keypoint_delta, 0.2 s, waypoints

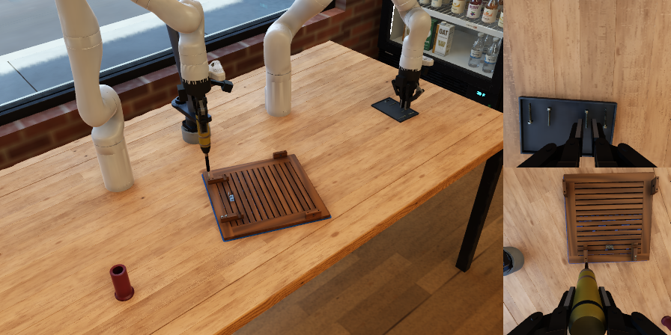R -169 774 1234, 2 100 -1, 23 -2 -97, 33. L 521 968 1634, 1 100 -2, 62 -2 -79, 11. Camera 1770, -2 61 80, 100 4 0

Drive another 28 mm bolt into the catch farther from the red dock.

R500499500502500491498500510
